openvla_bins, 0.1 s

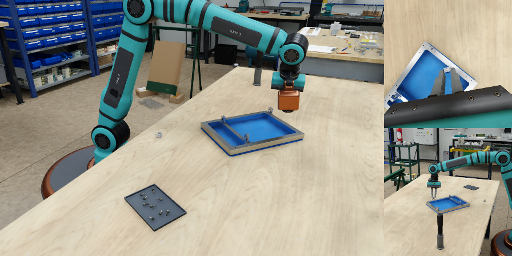R 349 -95 1117, 7 73 68, 96 13 -24, 14. Base. Camera 518, 0 -90 -44

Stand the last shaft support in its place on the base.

130 131 125 133 142 132 1 128 128 128
